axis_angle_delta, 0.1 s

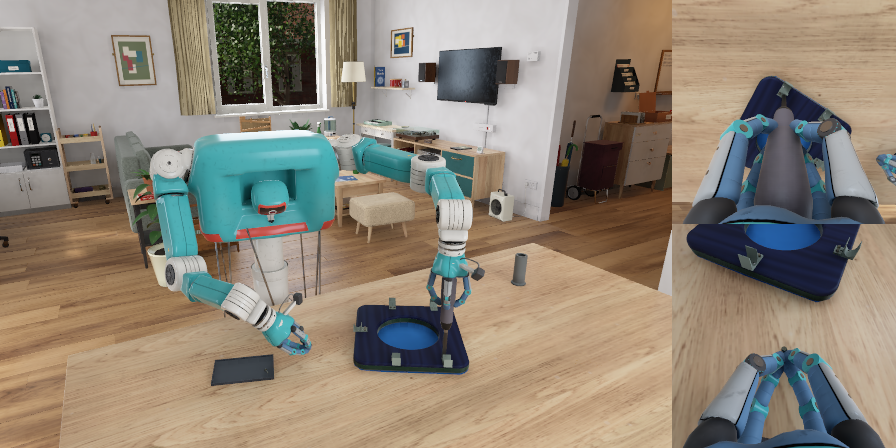R 468 8 43, 0 70 -72, 74 -48 -47, 0, tips 0 -4 123, 5 0 123, 0 6 123, -6 0 123. L 605 322 185, -1 0 -100, 82 -57 -1, 22, tips 0 17 122, 18 0 122, 0 -18 122, -17 0 122. Base. Camera 1446 -210 703, -91 28 -32, 30 95 -2

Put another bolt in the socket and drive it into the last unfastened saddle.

right position: 0.0 0.0 0.0; thumb: 0.0 2.3 -1.7; index: -3.0 0.0 -2.7; middle: 0.0 -3.2 -2.7; ring: 3.1 0.0 -2.7
left position: -0.1 0.0 -0.6; rotation: -0.19 0.97 -0.14 0.3; gripper: 0.7; thumb: 0.0 -3.0 -2.3; index: -4.2 -0.3 -4.0; middle: 0.1 4.3 -4.3; ring: 4.1 -0.3 -3.9
base: 0.0 0.0 0.0
